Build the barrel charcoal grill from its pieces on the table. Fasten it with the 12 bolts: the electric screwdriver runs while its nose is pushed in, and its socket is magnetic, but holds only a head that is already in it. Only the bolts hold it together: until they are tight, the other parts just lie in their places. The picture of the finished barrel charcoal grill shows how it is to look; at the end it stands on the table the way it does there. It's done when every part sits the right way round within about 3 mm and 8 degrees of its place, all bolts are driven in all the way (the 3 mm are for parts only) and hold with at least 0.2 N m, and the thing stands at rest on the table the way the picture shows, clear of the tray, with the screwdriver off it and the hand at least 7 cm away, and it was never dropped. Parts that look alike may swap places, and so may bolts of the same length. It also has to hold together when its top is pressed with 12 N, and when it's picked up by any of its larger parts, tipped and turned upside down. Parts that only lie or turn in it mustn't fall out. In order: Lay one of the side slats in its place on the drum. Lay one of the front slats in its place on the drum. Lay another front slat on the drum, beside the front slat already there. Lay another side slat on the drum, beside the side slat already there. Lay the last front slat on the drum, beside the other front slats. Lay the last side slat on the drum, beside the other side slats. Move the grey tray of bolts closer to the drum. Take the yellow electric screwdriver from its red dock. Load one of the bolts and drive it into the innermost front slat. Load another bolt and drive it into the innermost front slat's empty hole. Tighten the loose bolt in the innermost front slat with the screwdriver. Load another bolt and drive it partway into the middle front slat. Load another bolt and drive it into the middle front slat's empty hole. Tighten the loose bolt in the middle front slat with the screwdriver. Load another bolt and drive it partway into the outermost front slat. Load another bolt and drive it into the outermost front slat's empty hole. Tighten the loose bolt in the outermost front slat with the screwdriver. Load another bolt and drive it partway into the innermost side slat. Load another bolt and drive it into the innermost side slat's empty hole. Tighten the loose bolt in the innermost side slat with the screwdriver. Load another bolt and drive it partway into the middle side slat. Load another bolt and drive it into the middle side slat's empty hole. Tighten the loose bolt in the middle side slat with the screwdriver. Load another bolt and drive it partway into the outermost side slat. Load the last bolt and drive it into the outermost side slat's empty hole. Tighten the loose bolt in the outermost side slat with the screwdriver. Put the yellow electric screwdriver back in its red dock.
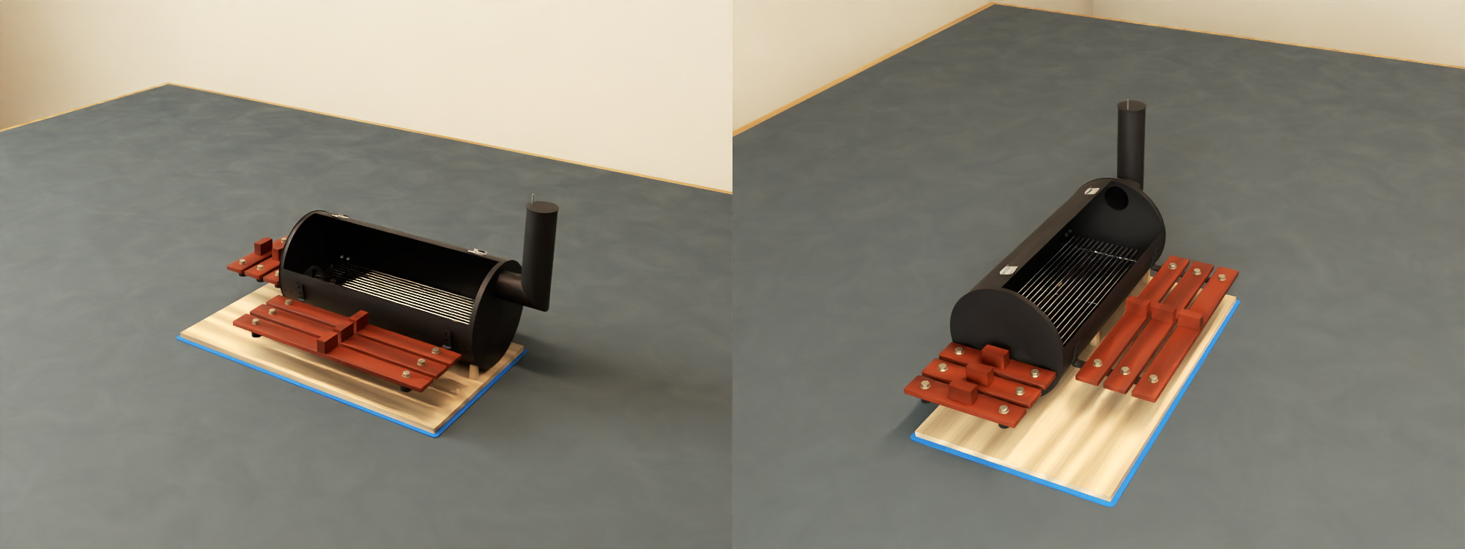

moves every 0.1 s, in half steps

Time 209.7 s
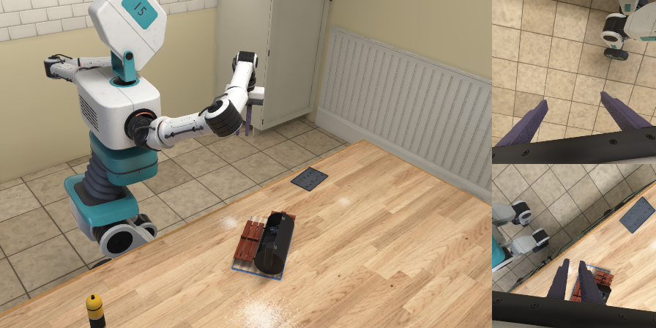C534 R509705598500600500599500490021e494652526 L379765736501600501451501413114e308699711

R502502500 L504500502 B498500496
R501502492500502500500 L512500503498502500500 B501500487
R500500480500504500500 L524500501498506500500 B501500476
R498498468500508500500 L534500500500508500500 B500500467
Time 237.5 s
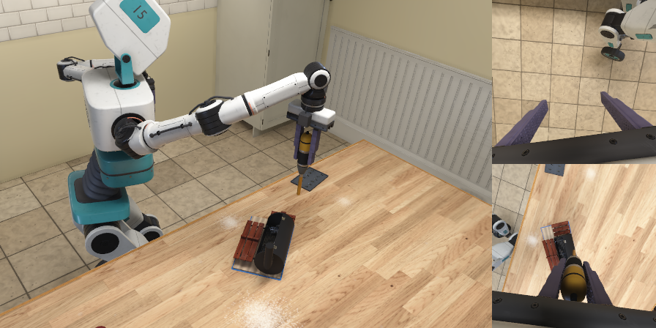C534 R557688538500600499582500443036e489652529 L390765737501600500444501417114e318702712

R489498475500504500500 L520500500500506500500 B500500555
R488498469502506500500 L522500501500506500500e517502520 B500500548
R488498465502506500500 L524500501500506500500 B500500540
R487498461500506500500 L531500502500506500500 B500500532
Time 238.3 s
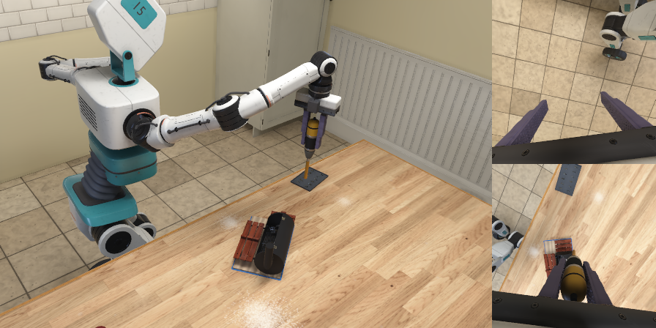C534 R563688556500600499587500451036e498653534 L376765736500600500453500412114e305699708

R490498463500506500500 L527500503500506500500 B517500500
R496498484 L517502504 B529500501
R500498498 B540500501
B548500501
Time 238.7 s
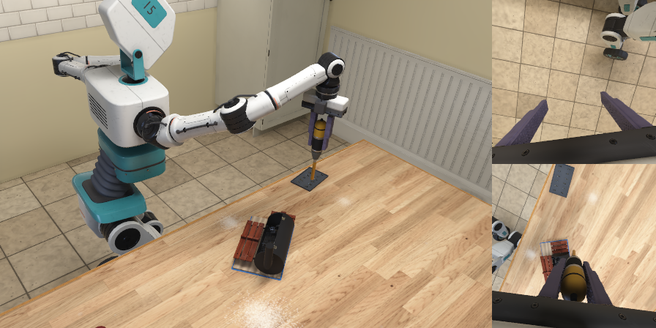C534 R571688557500600500586500449036e506654537 L389765743500600500450501413114e317698718

L500500500 B555500501
B560500501
B564500502
R500498502 B564500502
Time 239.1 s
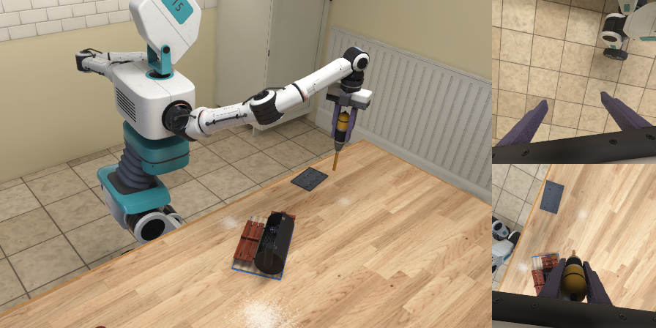C534 R592688573500600500586500449036e528654552 L410765758500600500451501413114e338698732

B562500501
B558500501
B552500501
B543500501
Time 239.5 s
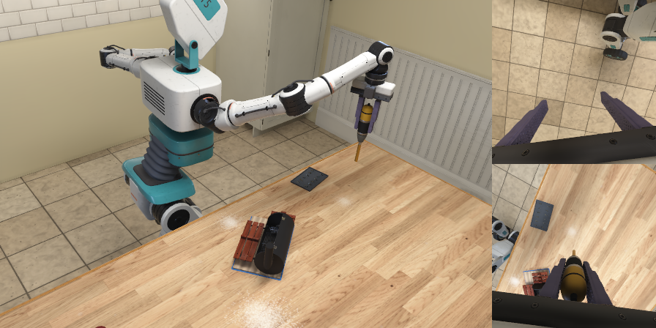C534 R612688587500600499586500450036e550654568 L429765771500600500451500413114e359698747

B533500501
R496496497 B523500501
B512500500
R498496496 L500500500 B503500497
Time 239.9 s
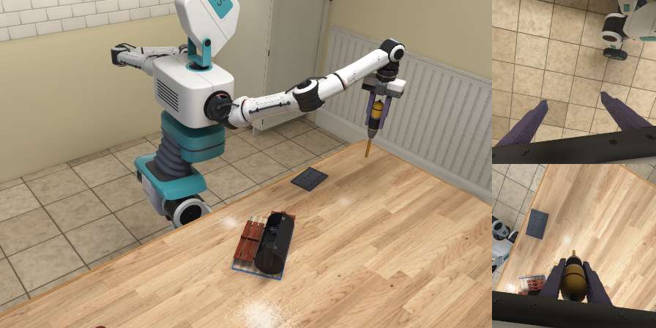C534 R623688596500600499587500450036e559654574 L440765779500600500451500413114e368698753

R492496487500502500500 L506498501502502498500 B499500491
R489496475500504500500e490498483 L518498502500506500500 B499500483
R490498465500506500500 L528500501500506500500 B500500473
R487498459500508500500e481498472 L534500500500506500500 B501500464
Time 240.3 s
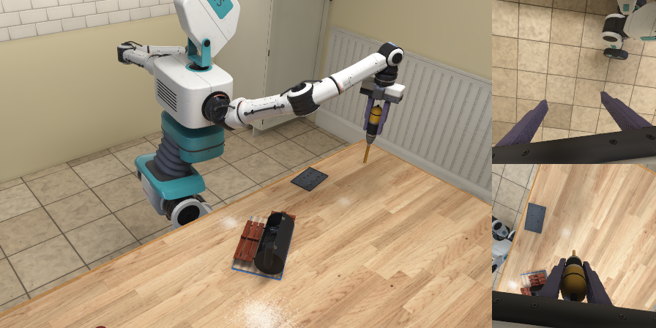C534 R619688585500600499583500445036e553654566 L447765780500600500446500416114e376697760

R481498456500508500500 L534500500500508500500 B501500457
R479496460500508500500e477498473 L532500500500508500500 B500500450
R480498464500506502500 L530500496500506500500 B500500443
R480496466500506500500e480496482 L530500494500506498500 B500500437
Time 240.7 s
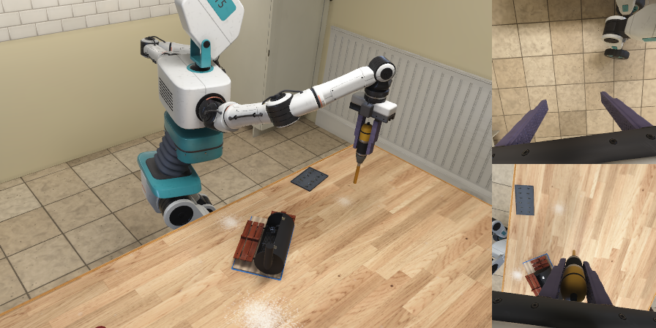C534 R601688549499600499569500427036e534654546 L477765777500600500428500430114e401693775

R480498470500506500500 L528500495500506498500 B500500432
R479496474500506500500e480498486 L522498495500506500500 B500500428
R480496480 L519498494 B500500424
R482496486500504500500e483496494 L517500494502504498500 B500500421
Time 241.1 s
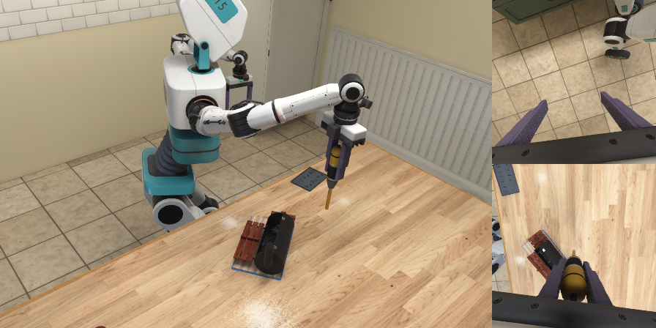C534 R571688513500600500548500412036e505654527 L510765766500600500413500451114e437691785

R488498487 L511500495 B500500420
R495498493 L505500495500502500500 B500501420
L504500498 B500501420
B500500421
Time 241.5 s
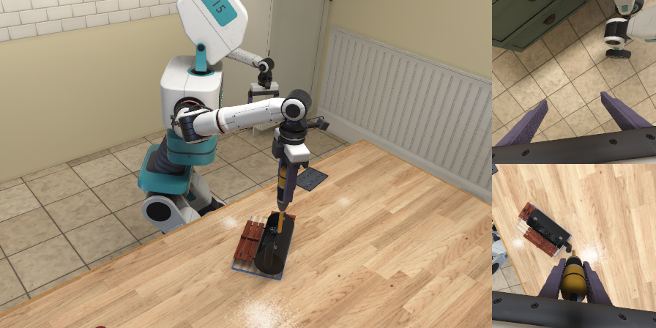C534 R537688489500600500526500403036e472654518 L536765749500600500404500473114e474690784

L498500502 B500499424
R502496504 L495500505 B500500428
R511494509500498502500 L491500509500498498500 B500500432
R520494512498496502500 L490500515500496498500 B500500437
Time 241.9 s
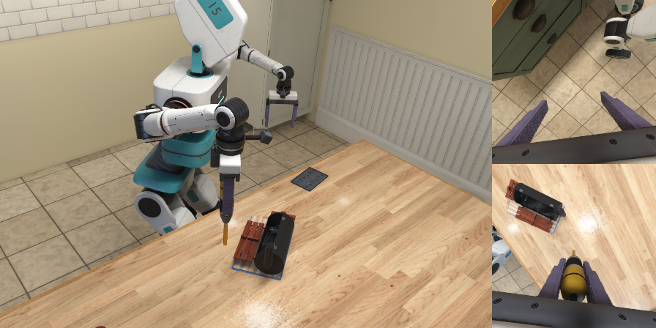C534 R495688473499600500501500400036e444654517 L558765726501600500400501498114e502691776

R525496507498496500500e518500500 L488500518500496500500 B500500444
R529498507500496500500 L486500518500494500500 B500500450
R533498508502494500500e526502497 L486500522498494500500 B500500457
R539496507500494500500 L485502524500494500500 B500500465
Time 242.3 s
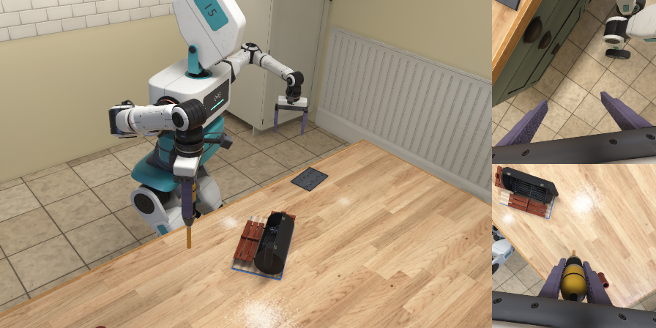C534 R474688469499600500489500401036e428654518 L567765712501600500400501509114e516693769

R541498507500494500500e532500498 L485502528500494500500 B500500474
R545498507498492500500 L483500530500492500500 B500500483
R547496506498492500500e536500498 L483500530500492500500 B500500491
R545496509500492500500 L483502530500492500500e463520510
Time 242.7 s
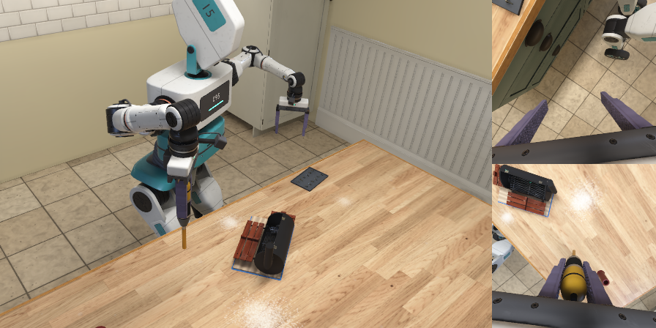C534 R473688469499600500489500401036e428653519 L567765712501600500400501510114e516696767

R539498507500494500500 L485502526500494500500
R527496505500496500500 L490500517500496500500
R514496502 L493500511
hold
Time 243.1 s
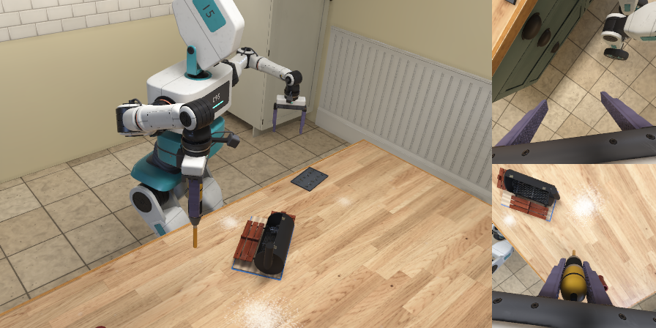C534 R480688470499600500492500400036e433653520 L565765716501600500400501506114e510698769

hold
hold
hold
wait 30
L501500492500498500492
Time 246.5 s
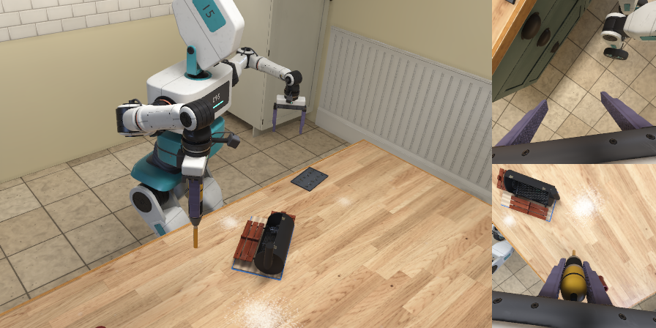C534 R480688470499600500492500400036e433653520 L565765716501600500400501506114e510698769

L505500473502492500500
L512500450504486500484
L519500427504478502500
L524500411504472502476
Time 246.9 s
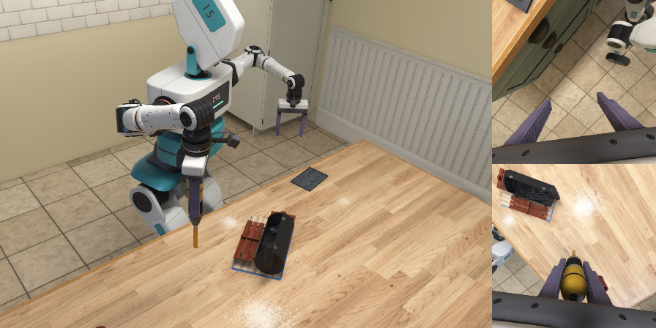C534 R480688470499600500492500400036e433653520 L567765708501600502400501498098e523694765

L523500403504472502500
L524500398504472500484
L526498396504470500500
L524496396504470502488e591462402
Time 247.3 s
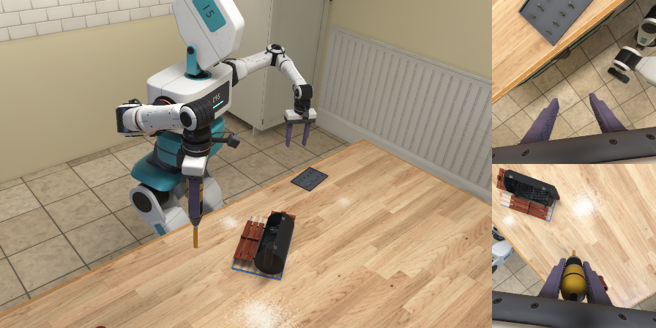C534 R480688470499600500492500400036e433653520 L573765683499600507404501473066e547685748

Re500500500 L520498397504470502500
L518502399504470502480e564478396
L520502401504470502500
L524496398504470502491
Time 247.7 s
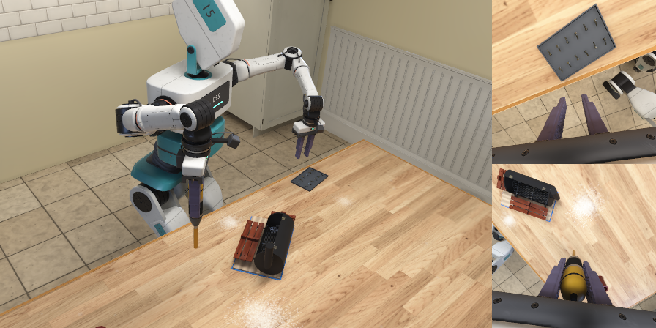C534 R480688470499600500492500400036e433653519 L577765663495599511411500454033e562680724

L522504399502472504500
L523508403502472502485
L520512411502472502500
L516516430502478502500
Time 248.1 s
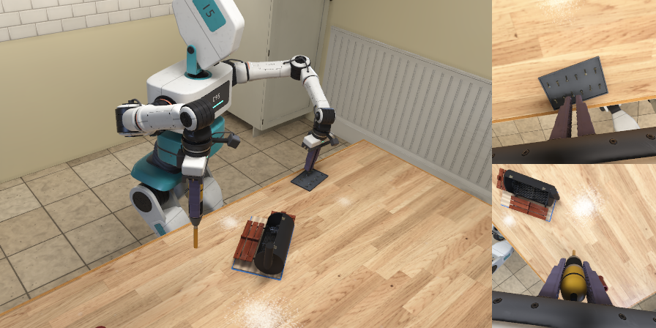C534 R480688470499600500492500400036e433653519 L582767639489599513425500434009e568681701

L511522458500488500500
L506520483500494500500
L504512498
hold
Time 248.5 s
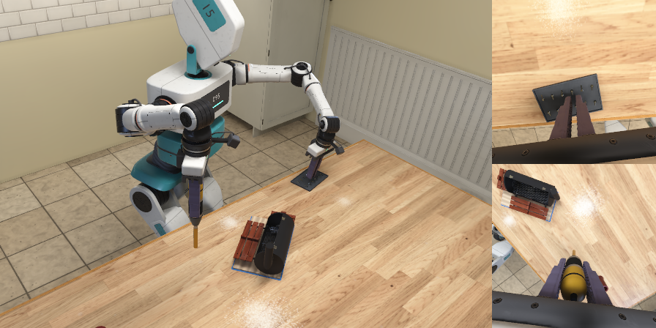C534 R480688470499600500492500400036e433653519 L584770633487598513430500429009e569684693

L500500502
hold
hold
hold
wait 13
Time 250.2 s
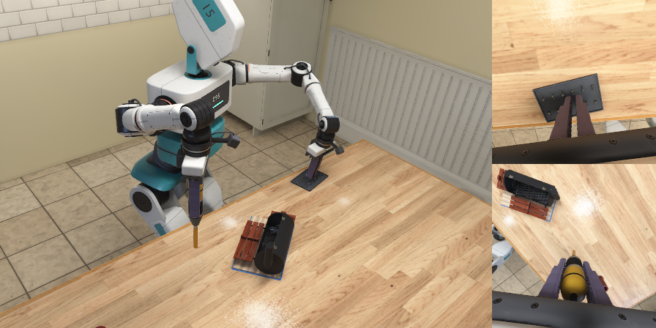C534 R480688470499600500492500400036e433653519 L584771633488598513429500429009e569684694

L500506502
L502512504
L502514504
L500512502
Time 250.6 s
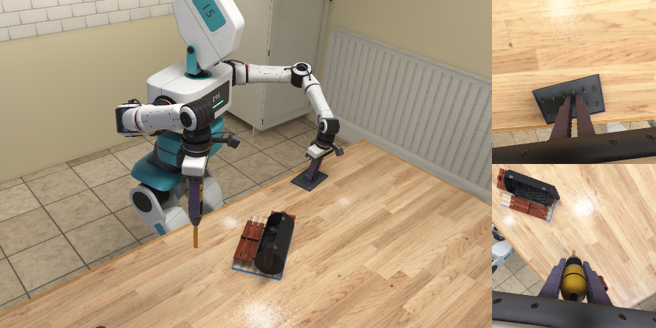C534 R480688470499600500492500400036e433653519 L584773634488598513429500429009e569685694

hold
L500502502
hold
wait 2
L498502500
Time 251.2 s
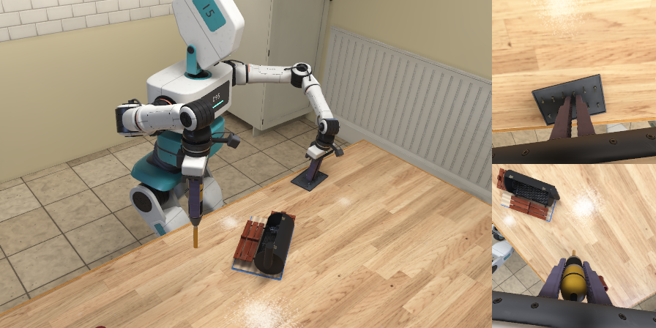C534 R480688470499600500492500400036e433653519 L584774634488598513429500429009e569686694

L498504498
L500508496
L500508498
L500506500e500496498
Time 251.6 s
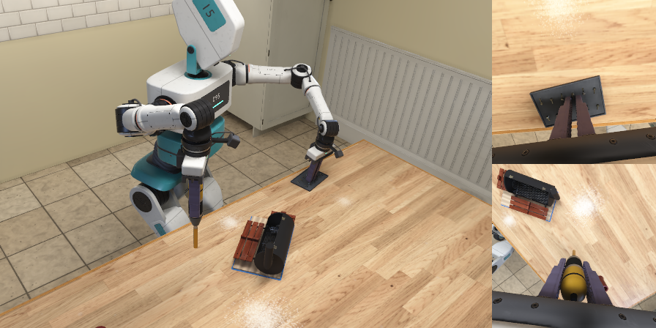C534 R480688470499600500492500400036e433653519 L584775633488598513430500429009e569686693

Re502500502 L500506500
L500506500
hold
hold
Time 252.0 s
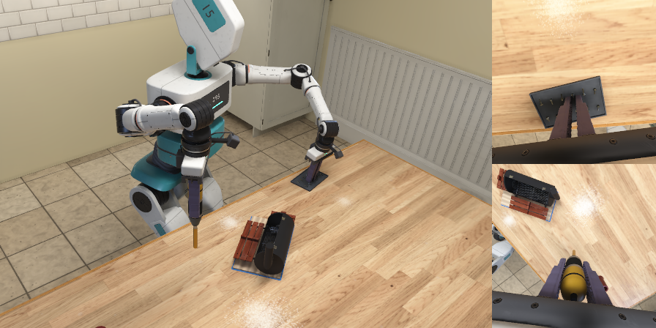C534 R480688470499600500492500400036e433653520 L584775633488598513429500429009e569686693

hold
hold
L500506500500500500491
hold
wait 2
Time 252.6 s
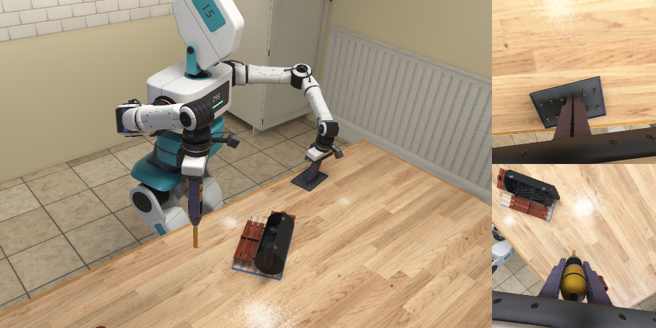C534 R480688470499600500492500400036e433653520 L584775633488599512429500429002e569686693

hold
hold
hold
hold
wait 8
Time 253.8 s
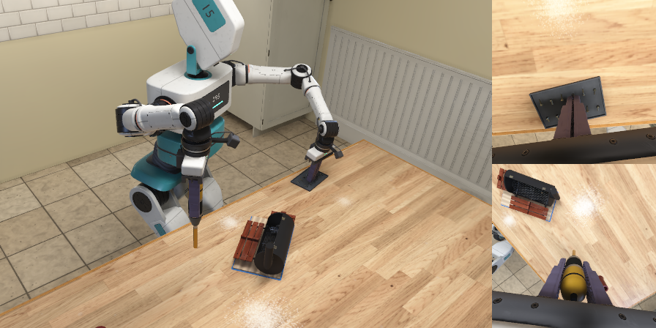C534 R480688470499600500492500400036e433653519 L584775633488599512430500429002e569686693

hold
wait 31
R505498505 L500502502
R513502523500502500500 L498488502500502500500
R524506546500504500500 L498472500500508500500
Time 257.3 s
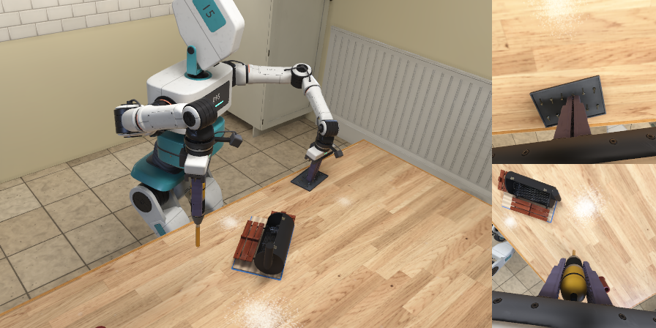C534 R482689473499600500491500400036e432653519 L584774633488599513428500430002e569686694

R531508571500508500500 L491466493500520500500
R539508588500508500500 L486472488500530500500e499478490
R543510592502508500500 L484480484500534500500
R545512589502510500500 L484486484498536498500
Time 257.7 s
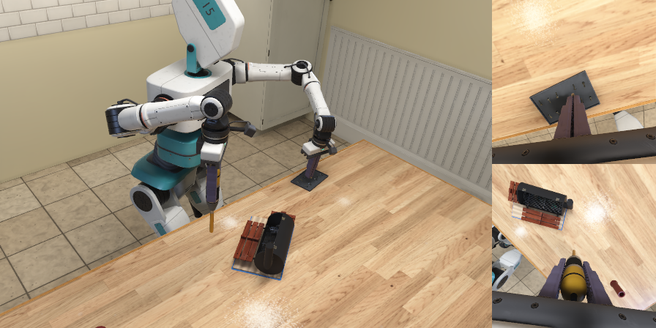C534 R490691492499600499485499401036e427653519 L581768630492599515415501448002e568682692

R545514589502510500500 L484490484496536498500
R545510591502510498500e513490510 L484486482496536498500
R545506591502510498500 L482484482496536498500e497490494
R545504589502508500500 L482484482496534498500
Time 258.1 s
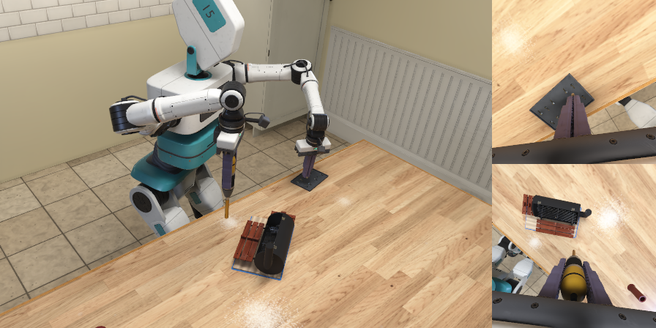C534 R499694509499600499478499402036e430652520 L577766627497599513404501471002e568680691

R547504591502508500500 L481484480492534499500
R551508593502510500500 L481488480490534501500
R549510593500510500500e539470520 L479486478488534499500
R545510591500508500500 L477486477486532500500
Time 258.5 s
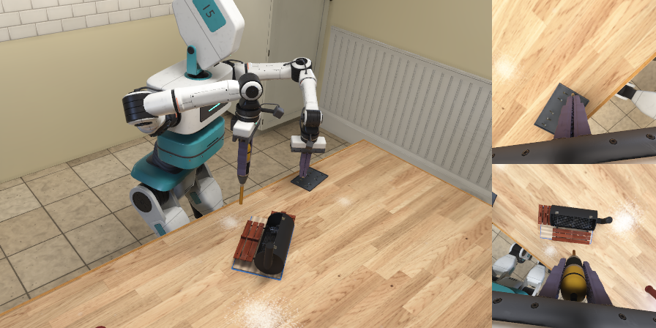C534 R511696532499600499471498404036e438646524 L572762622501600505400501500002e568679691

R543508590502508498500 L477484477484530502500
R547506589502510498500e548474529 L477484475482530502500
R547508589502510500500 L477484473478530505500
R543510590500508500500 L477484473476526505500
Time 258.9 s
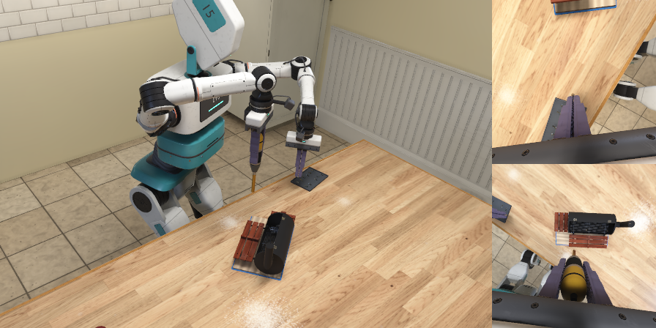C534 R521699551499600499464499407036e449640530 L567758616498600491403500522002e568679696

R543508590500508500500e553476540 L474482471475524507500
R545506587502510500500 L470482471473522509500
R547506587502510498500 L471482473471518512500
R546510585500508498500 L471482473469514514500
